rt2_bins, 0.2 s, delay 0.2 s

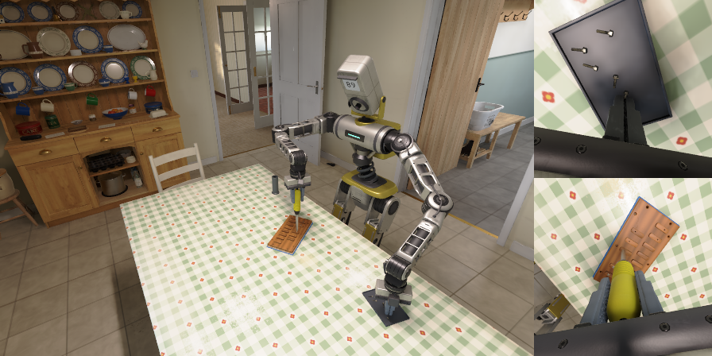R 442 -8 217, 0 0 -100, 96 -27 0, 32. L 438 516 15, -1 0 -100, -64 77 0, 2. Base. Camera 1137 885 936, -46 -76 -47, -84 54 -5

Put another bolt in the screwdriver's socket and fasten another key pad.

0 128 128 126 128 128 128 255 128 128 133 128 128 128 255 128 128 128
